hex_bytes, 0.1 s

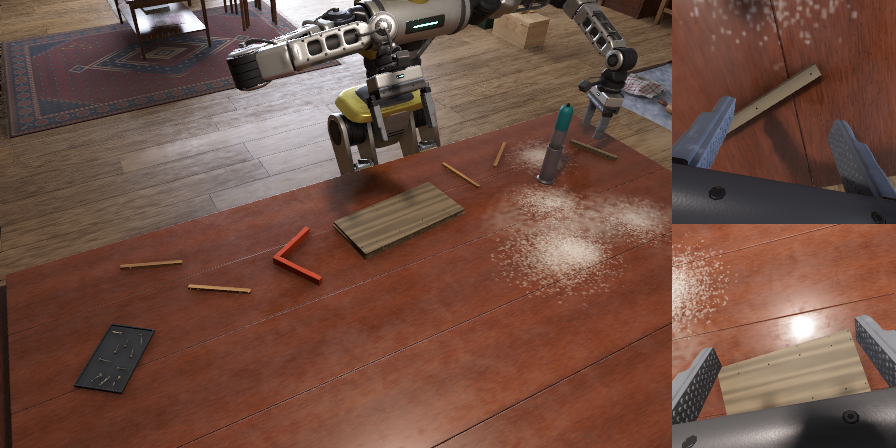R 148 580 988, 26 82 -51, -89 0 -45, 110. L 756 816 1389, -10 99 -6, 0 6 100, 77. Base. Camera 880, 0 65 76, 100 1 0

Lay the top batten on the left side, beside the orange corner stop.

80080080080080080000084D80D83B7CC7C69EA901800800800
